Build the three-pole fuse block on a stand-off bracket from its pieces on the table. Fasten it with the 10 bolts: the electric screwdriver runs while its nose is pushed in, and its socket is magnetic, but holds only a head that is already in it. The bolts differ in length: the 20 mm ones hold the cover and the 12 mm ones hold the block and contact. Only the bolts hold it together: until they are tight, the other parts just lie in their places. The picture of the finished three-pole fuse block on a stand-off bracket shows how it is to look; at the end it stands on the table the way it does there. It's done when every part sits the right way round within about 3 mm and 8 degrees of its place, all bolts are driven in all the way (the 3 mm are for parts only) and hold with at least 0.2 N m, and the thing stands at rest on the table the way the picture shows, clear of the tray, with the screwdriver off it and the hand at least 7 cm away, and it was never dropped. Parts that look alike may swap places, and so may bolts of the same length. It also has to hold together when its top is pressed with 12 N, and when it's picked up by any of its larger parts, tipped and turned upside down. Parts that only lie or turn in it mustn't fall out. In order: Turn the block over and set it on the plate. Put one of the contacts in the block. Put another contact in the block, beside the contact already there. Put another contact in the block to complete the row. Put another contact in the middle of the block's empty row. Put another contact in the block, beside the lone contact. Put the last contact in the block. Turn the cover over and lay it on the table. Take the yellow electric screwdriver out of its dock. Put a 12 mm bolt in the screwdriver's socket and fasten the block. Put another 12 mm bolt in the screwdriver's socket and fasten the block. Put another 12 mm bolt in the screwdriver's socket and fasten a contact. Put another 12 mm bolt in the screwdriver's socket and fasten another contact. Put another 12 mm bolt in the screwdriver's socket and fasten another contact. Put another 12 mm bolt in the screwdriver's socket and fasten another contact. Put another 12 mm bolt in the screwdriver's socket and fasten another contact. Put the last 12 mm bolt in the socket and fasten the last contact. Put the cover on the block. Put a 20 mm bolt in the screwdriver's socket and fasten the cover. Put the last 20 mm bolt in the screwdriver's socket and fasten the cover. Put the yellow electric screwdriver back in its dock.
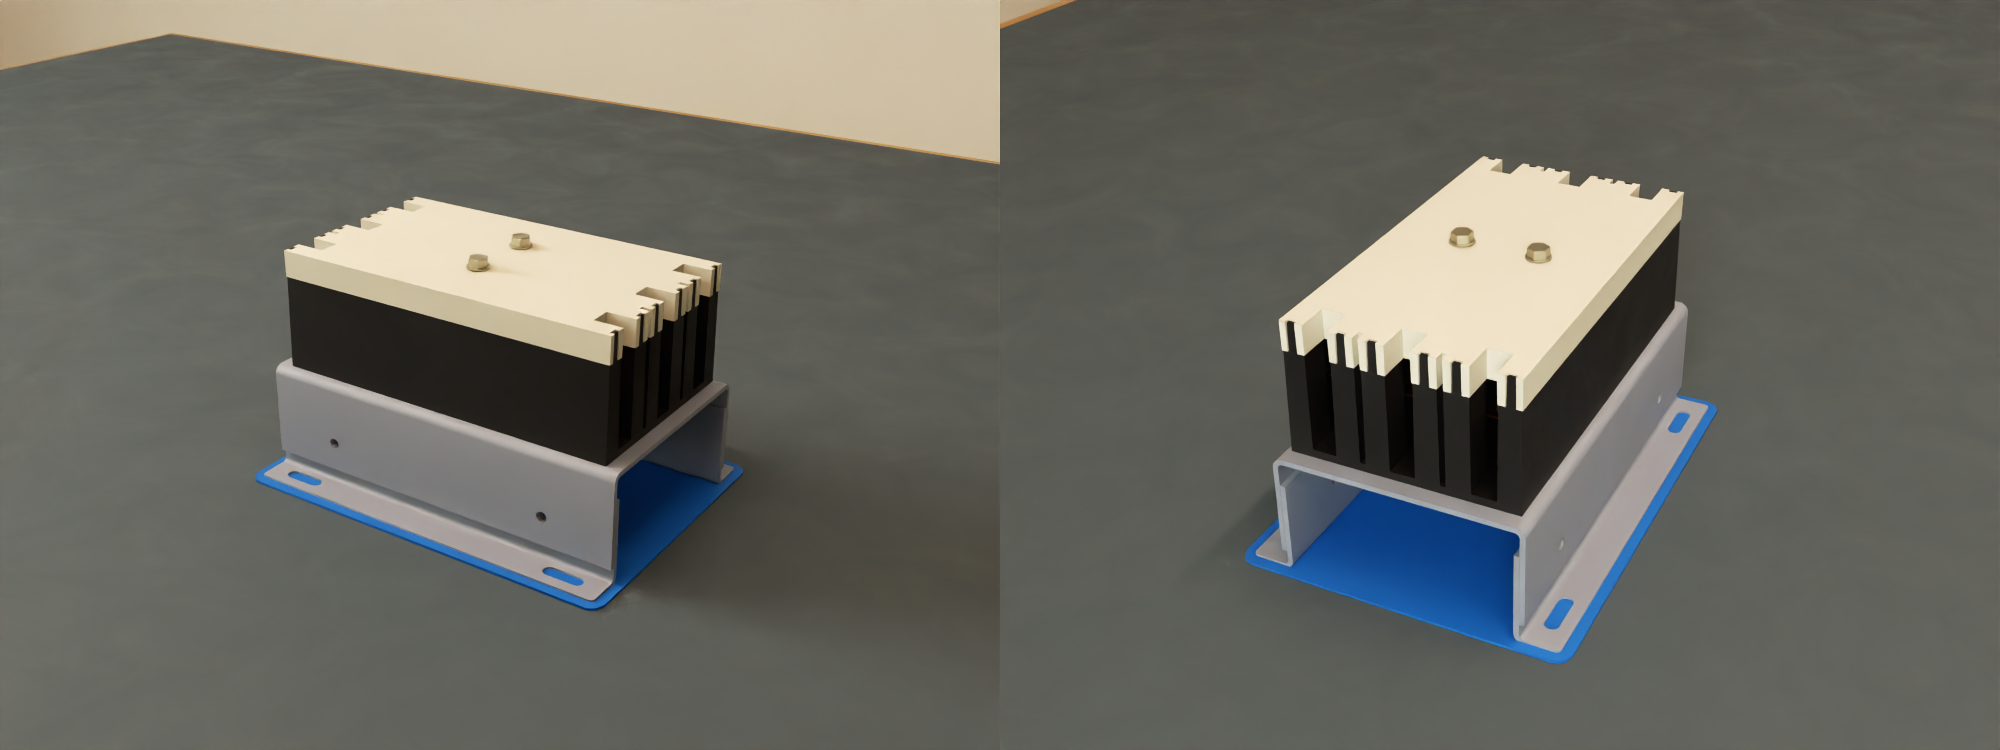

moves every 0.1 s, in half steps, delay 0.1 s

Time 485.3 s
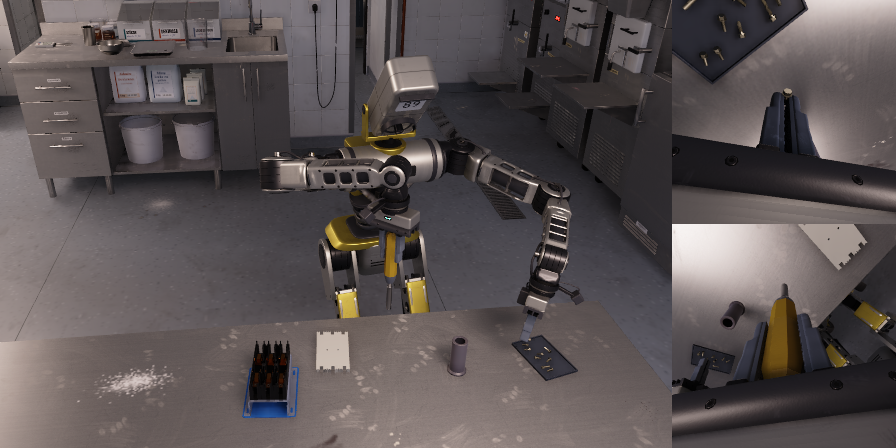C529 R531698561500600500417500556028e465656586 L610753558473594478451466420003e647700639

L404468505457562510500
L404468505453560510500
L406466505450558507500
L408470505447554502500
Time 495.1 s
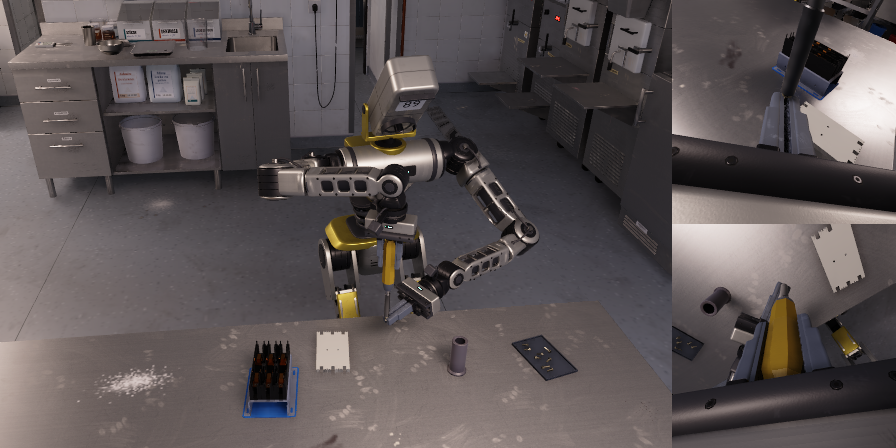C529 R530702559500600500406500533028e463659585 L529742559422523442440499580003e629728636

R500502500500540500500
R500502500500540500500
R500502500500526500500
hold
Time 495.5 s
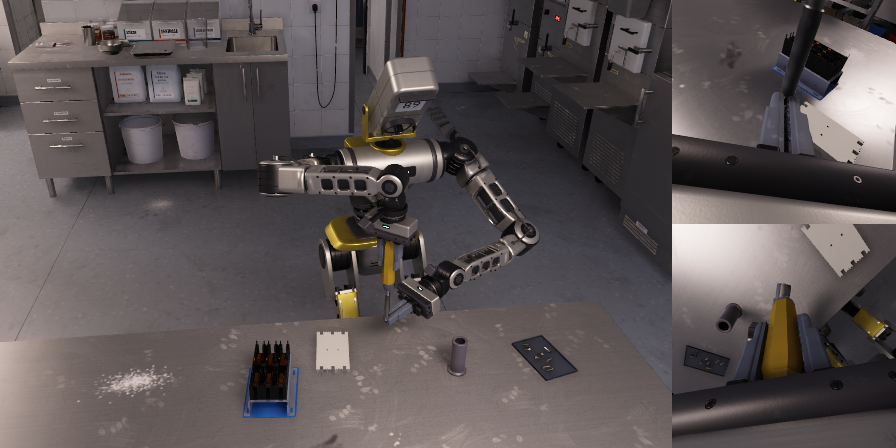C529 R530702559500600500417500555028e464658586 L529742559422523442440499580003e629728636

hold
R500502500498502500500
hold
hold
hold
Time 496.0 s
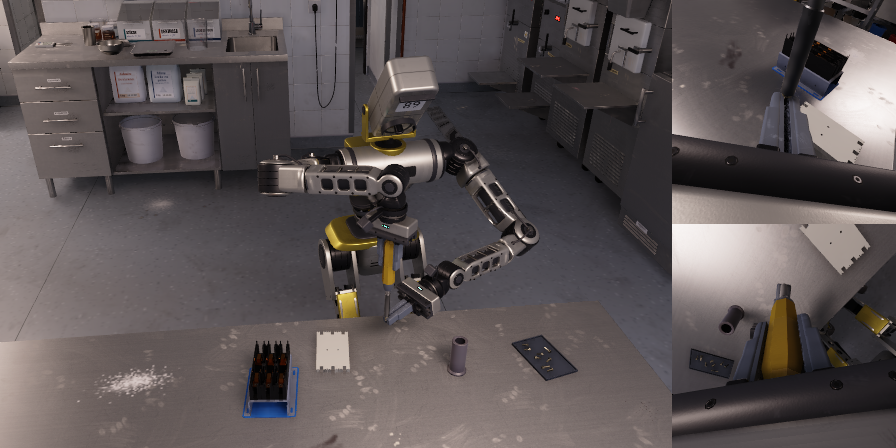C529 R530702559500600500417500556028e464658586 L529742559422523442440499580003e629728636

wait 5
R500500500
R500490502
R501480506
R506478509
R508482510
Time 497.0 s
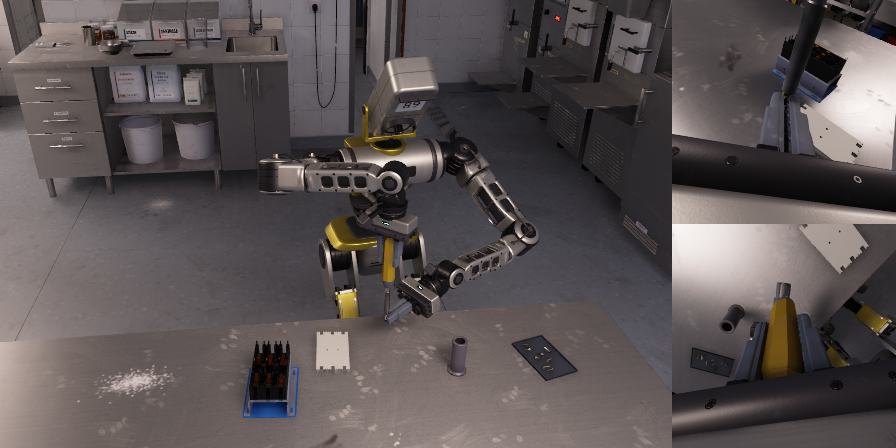C529 R530700560500600499417500556028e464657586 L529741559422522442440500580003e629728636

R505490507
L502504500
hold
hold
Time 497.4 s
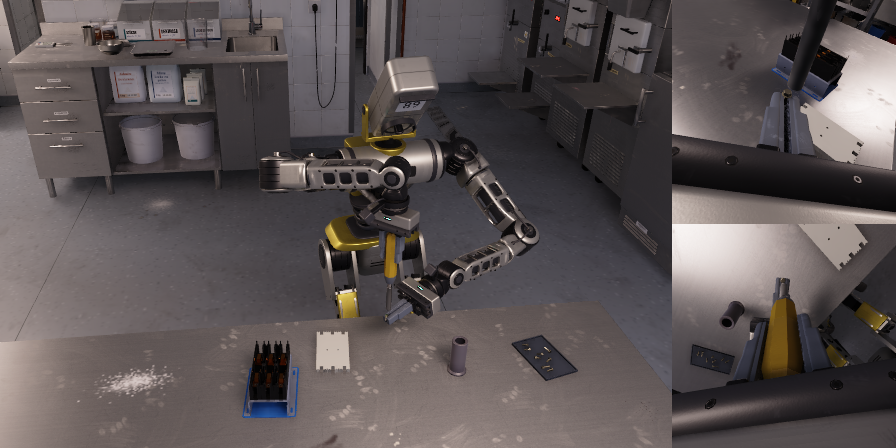C529 R531699561500600499417500556028e464656587 L529742559422522442440499580003e629728636

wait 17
R497506493
R494514489
R494514491
R497510495
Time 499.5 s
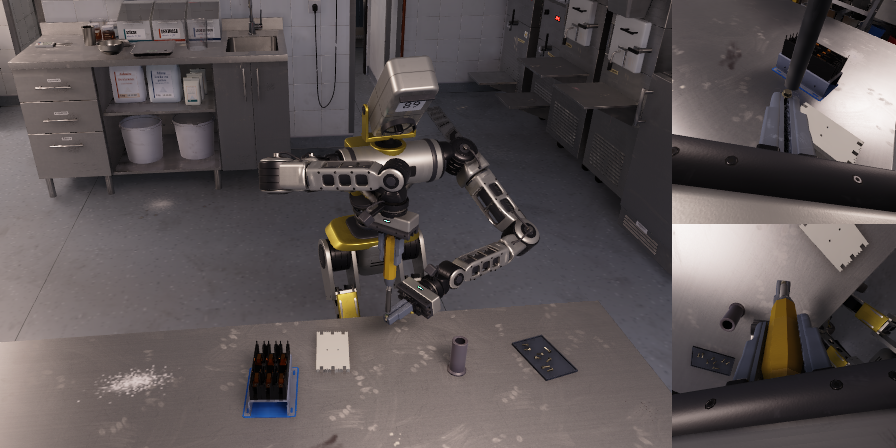C529 R530701560500600499418500557028e464658586 L529742559422522442440499580003e629728636

R498506500
R500506500
R502504500500508500500
R502504500500518500500
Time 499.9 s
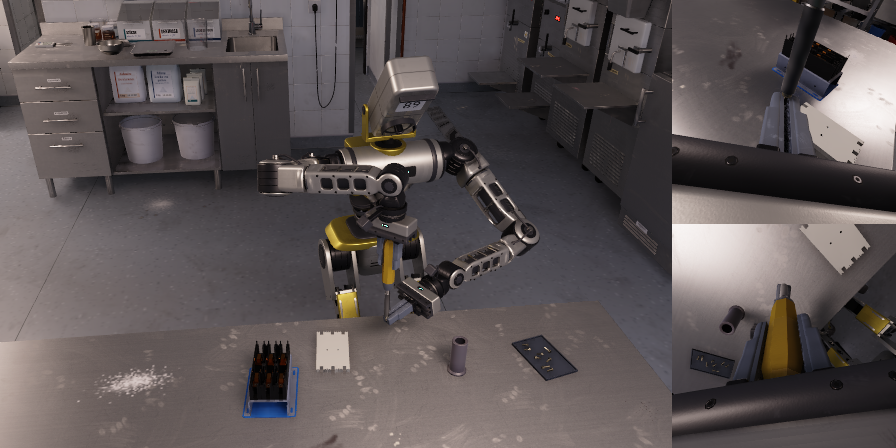C529 R530702559500600499418500557028e463658586 L529742559422523442440499580003e629728636

R500502502500528500500
R500500502500534500500
R500500500500538500500
R502502500500540500500
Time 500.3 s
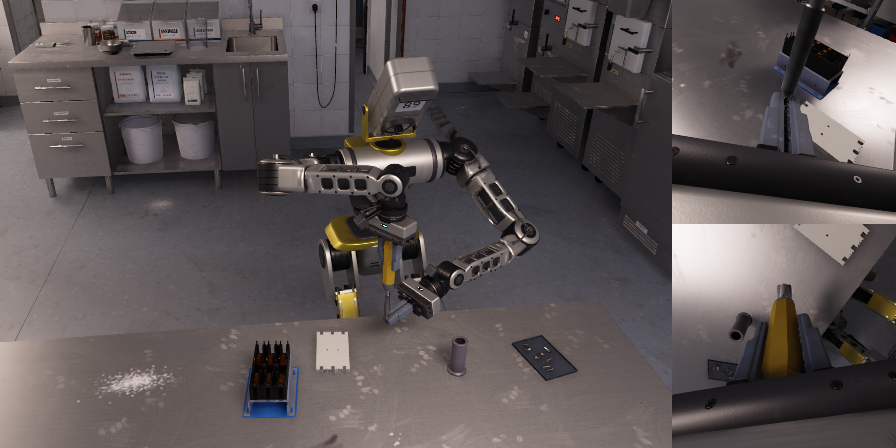C529 R530702559500600499432500573028e464657586 L529742559422523442440499580003e629728636

R502502500500540500500
R500502500500538500500
R498500500500538498500
R500502500500540498500 L500496500
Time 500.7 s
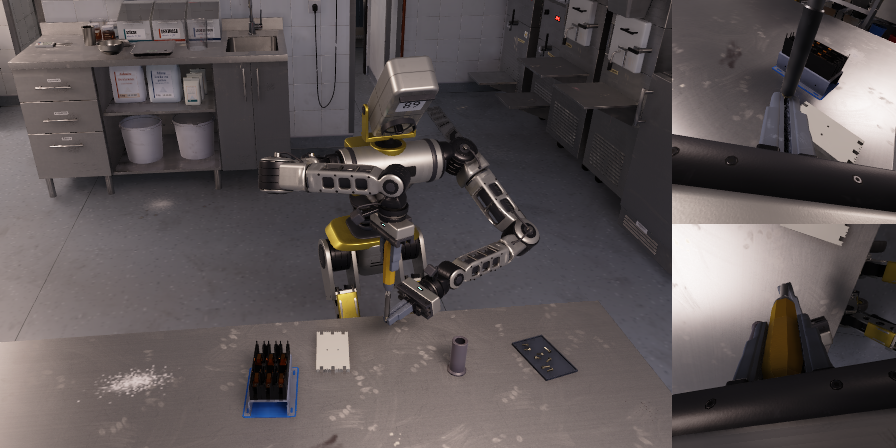C529 R530702559499600500453500588028e464657587 L529742559422523442440499580003e629728636

R500502500500540500500
R502502500500538500500e501488504
R500502500500538500500
R500502500500540500500
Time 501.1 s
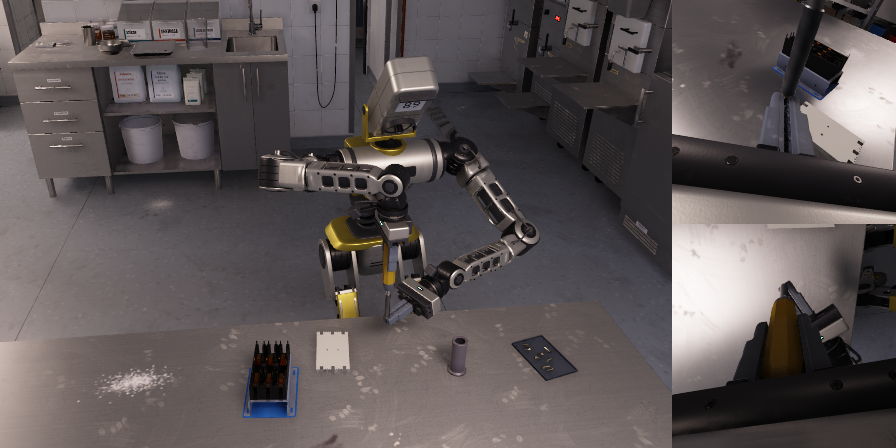C529 R530702559500600500484500599028e464654587 L529742559422523442440499580003e629728636

R500502500500540500500
R500502500500534500500
R502502500500506500500
R502502500500476500500
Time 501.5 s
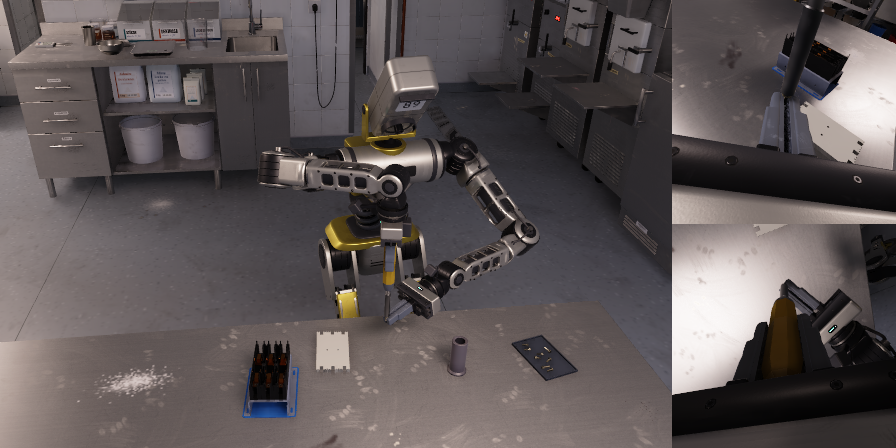C529 R530702559499600500509500600028e464654588 L529742559422523442440499580003e629728636

R500502500500462500500
R500502500500460498500
R500502500500458498500
R500502500500460500500
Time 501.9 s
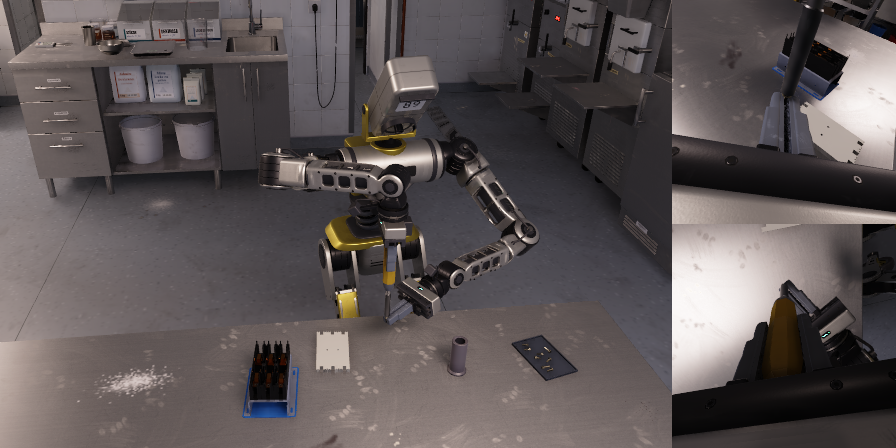C529 R530702559500600500488500599028e464655587 L529742559422523442440499580003e629728636

R500502500500474500500
hold
hold
hold
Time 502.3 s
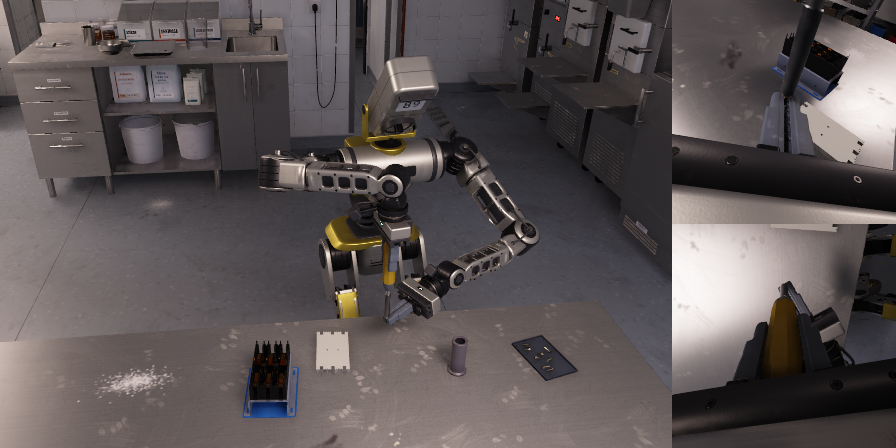C529 R530702559499600500470499595028e464656587 L529742559422523442440499580003e629728636

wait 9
R500498500
R500492500
hold
hold
R502502500
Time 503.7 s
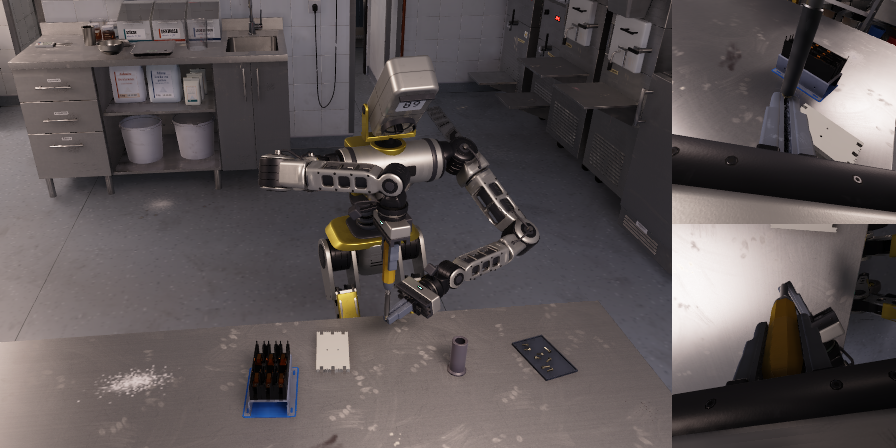C529 R530702559499600500469499595028e464655587 L529742559422522442440500580003e629728636

R502504500
R500504500498494500500
R500504500498484500500
R500502500500474500500
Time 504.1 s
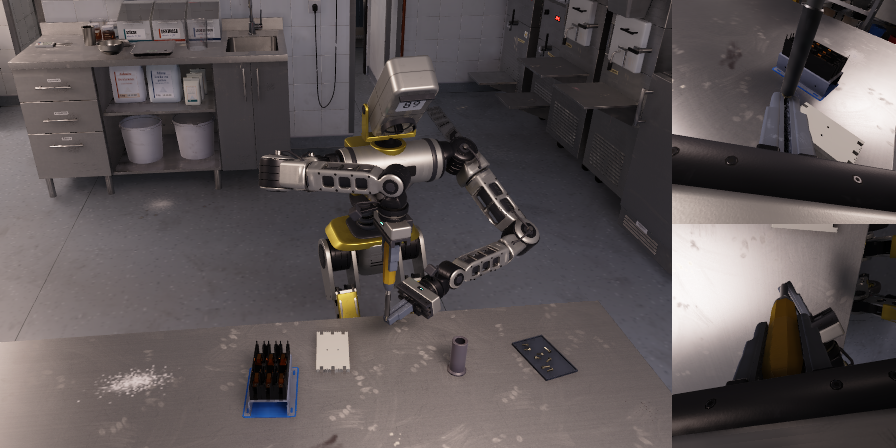C529 R530702559499600500466500594028e464656587 L530742559422523442440499580003e629728636

R500502502500466500500
R500500502500462500500
R500500502500462498500
R500500500500462498500
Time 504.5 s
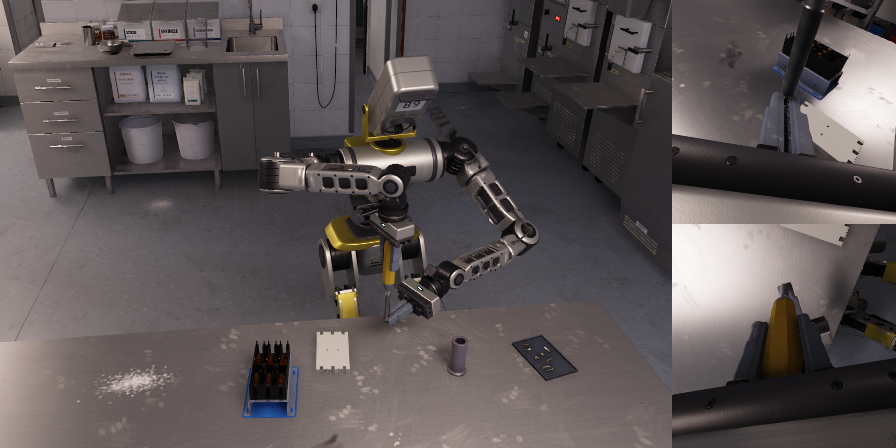C529 R530702559499600500444500583028e464657586 L529742559422523442440499580003e629728636

R500502500500460500500
R500500500500460500500
R500498500500462500500
R500500500500462500500
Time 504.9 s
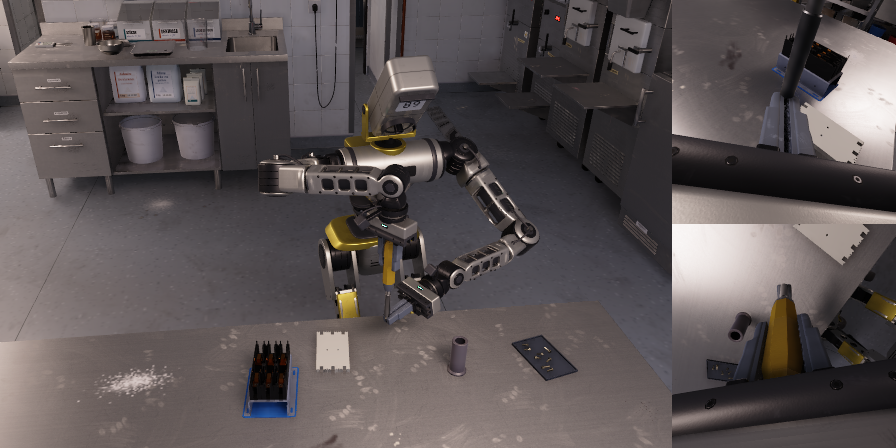C529 R530703559500600500422500563028e464659586 L529742559422522442440499580002e629728636

R500500500500460500500
R500500500500460500500e498500500
R500498500500462500500
R500498500500462500500
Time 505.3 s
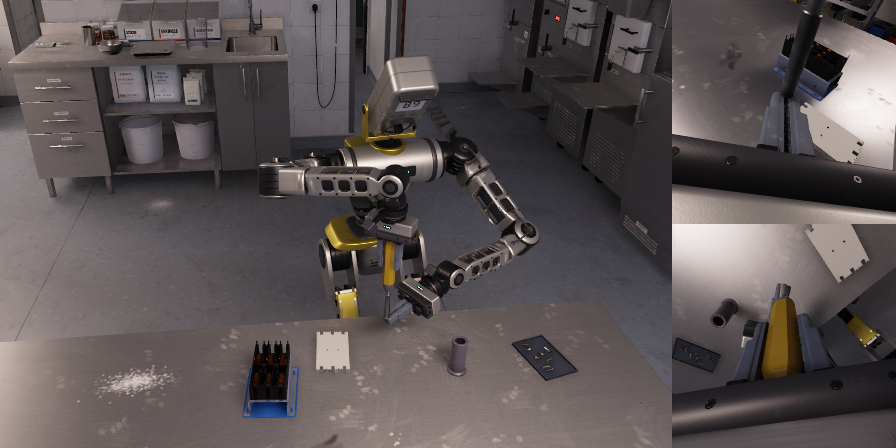C529 R530703559500600500407500537028e463659585 L529742559422523442440499580003e629728636

R500498500500464500500
R500498500500488500500
R500498500500518500500
R500500500500534500500
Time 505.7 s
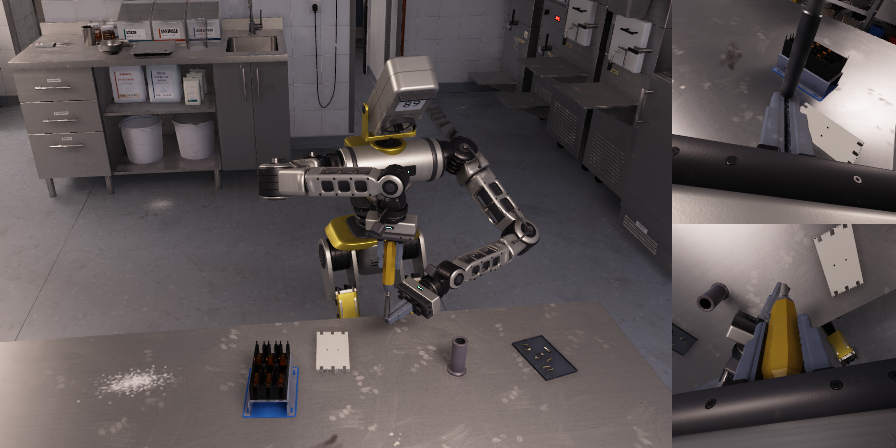C529 R530703559500600500403500523028e464660585 L529742559422522442440499580002e629728636

R500500500498540500500
R500498500498540500500
R500498500500538500500
R500498500500526500500
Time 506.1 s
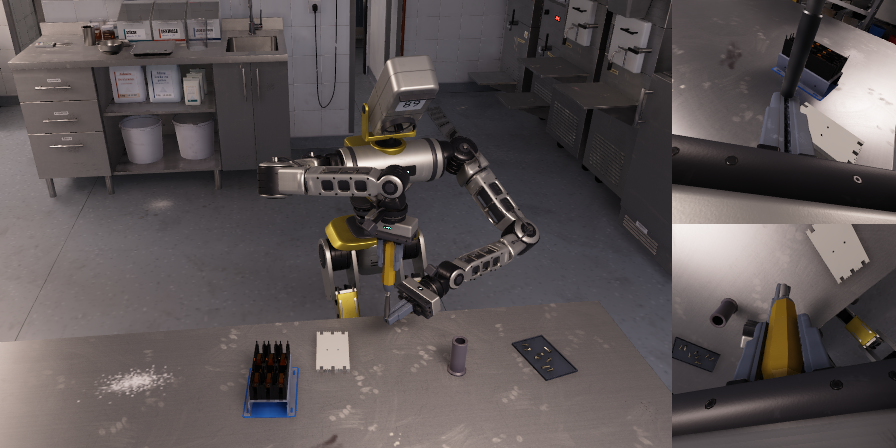C529 R530703559500600500413500549028e463659586 L529742559422523442440499580003e629728636

hold
hold
hold
hold
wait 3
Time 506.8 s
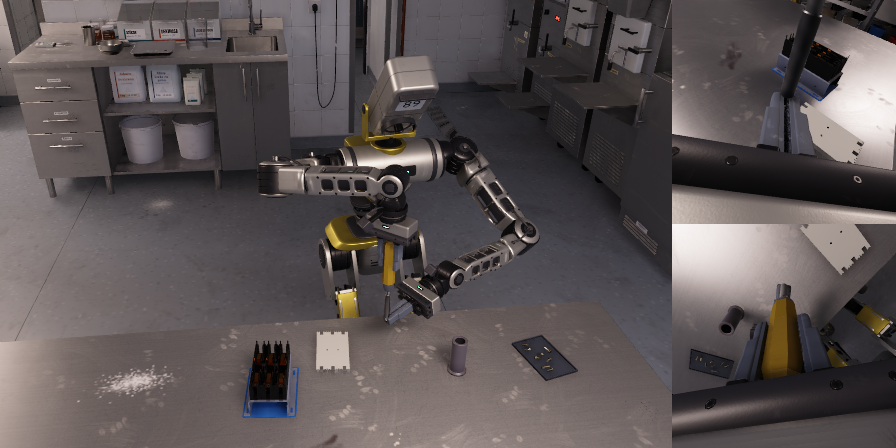C529 R530703559500600500417500556028e463659586 L529742559422523442440499580003e629728636

hold
hold
L500500500500500500514
L500500500500500500512
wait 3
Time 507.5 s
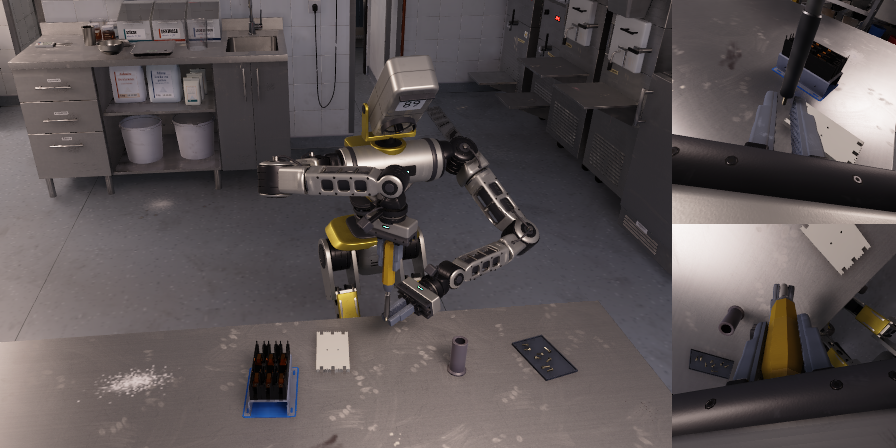C529 R530703559500600500417500556028e463659586 L529742559422523442440499580015e629728636

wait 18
R492490499 L512496510
R476478498 L534490525502500500500
R450478493 L560486527520494502493e554472526
R421494487 L580484519546486502500
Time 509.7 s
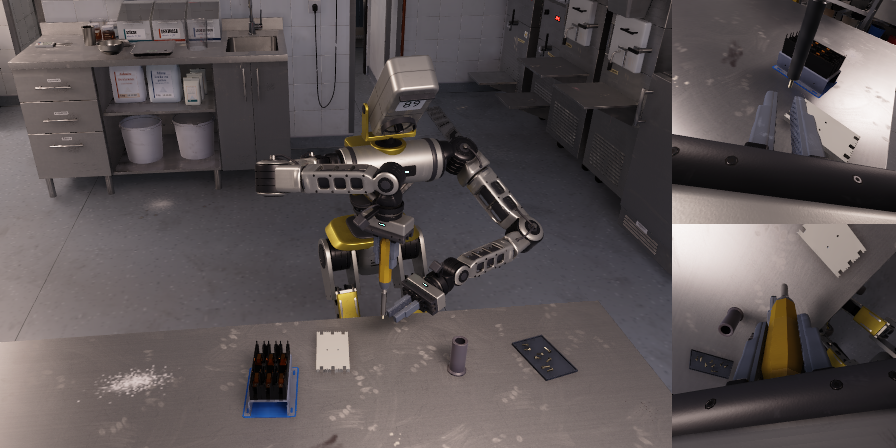C529 R525700558500600499417500556028e459658587 L537740563423526442439495579006e635725640

R402508482e426514527 L592488509564480504500
R398512481 L593496501572474505500
R400512482 L594504499572468505500
R400512480 L595512501571464503500
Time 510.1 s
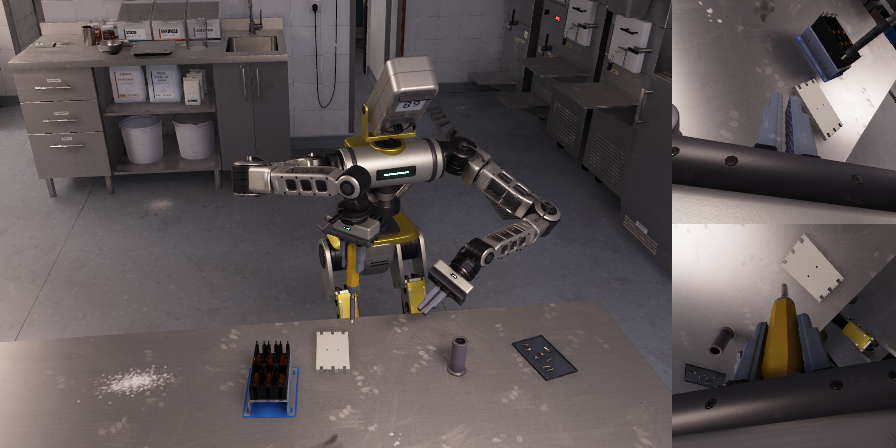C529 R506702555500600499417501556028e447661592 L554739564431548446428462559006e644716643

R398512481 L597518502569460501500e523458506
R399510483 L597522504565456500500
R401510484 L597528504562452497500
R404508482 L597530504558450494500
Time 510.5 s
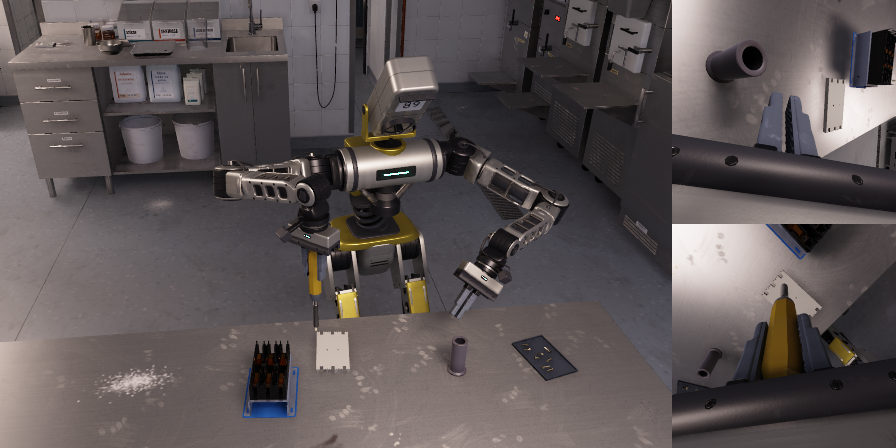C529 R484705551500600499417500556028e435667599 L575743564445572457418443510006e649708645

R413508486 L597532506556448492500
R429510489 L598534508553444489500
R450514493e482506519 L598536508550440485500
R472520497 L596542508546438482500
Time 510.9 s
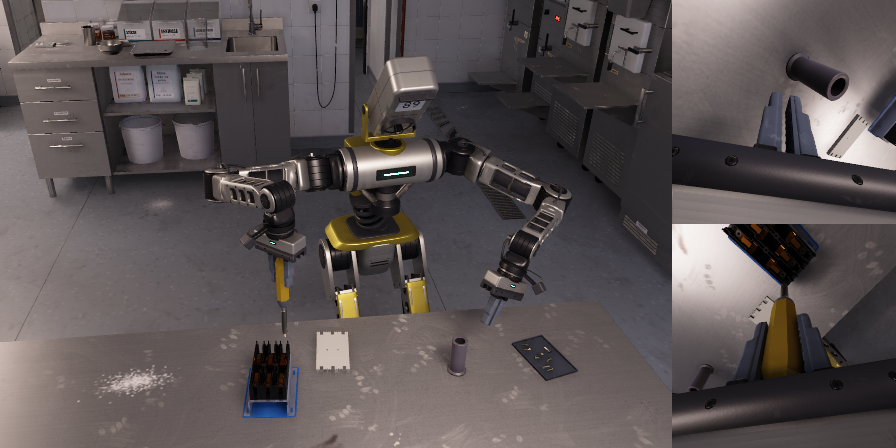C529 R466708548500600500417500556028e426672606 L598752566468591475425459449006e650702644

R488518500 L592546507540438481500
R496516501 L589550504536440480500
R500508500 L579548504530448481500
L566544504522456482500
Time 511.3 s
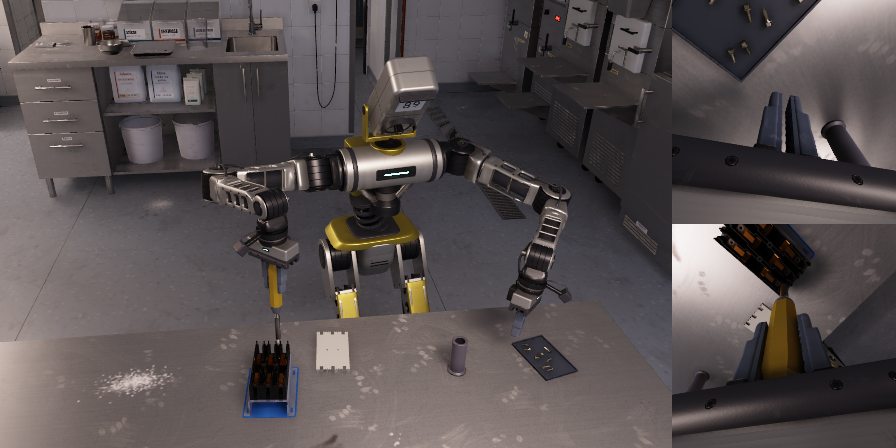C529 R464712548500600499417500556028e425673607 L617762567488599491452487413006e647702640

L550536505515466484500e488498486
L538528503510474488500
L526518501506482491500
L518512501503490494500
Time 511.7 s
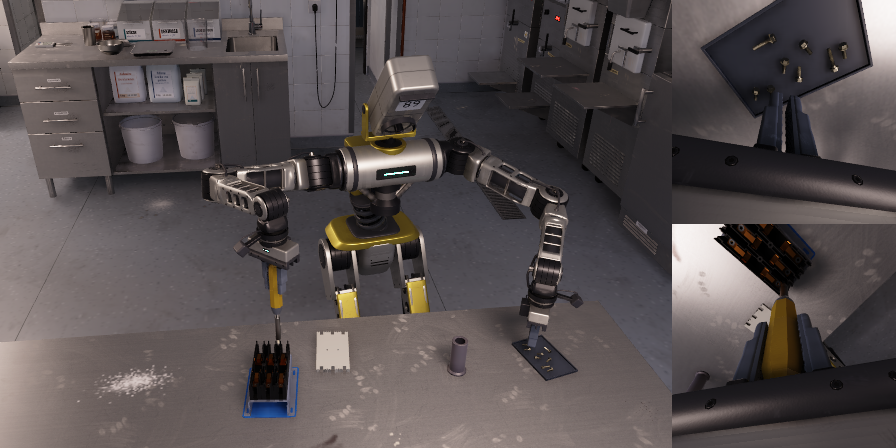C529 R464712548500600499417500556028e425673607 L626768568498600499470498405006e645702637

L510506502503494496500
hold
hold
hold
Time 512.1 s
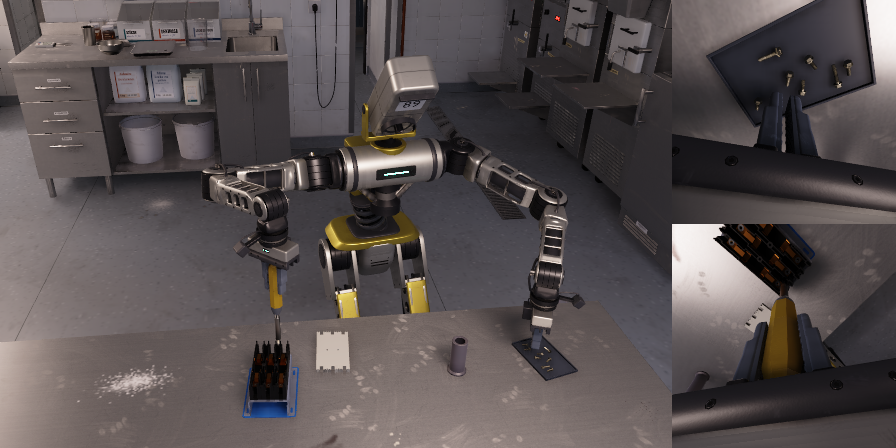C529 R464712548500600499417500556028e425673607 L627769568500600500473500404006e645702637

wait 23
R500502500
R498506498
R498508498
R500508500
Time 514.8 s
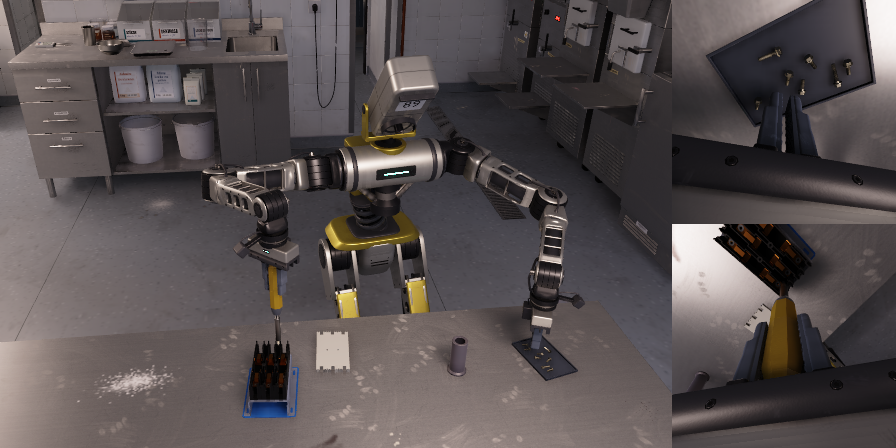C529 R464713548500600499417500556028e425673607 L627769568500600500473500404006e645702637

R500510500
R498510500
R498510498
R500508498
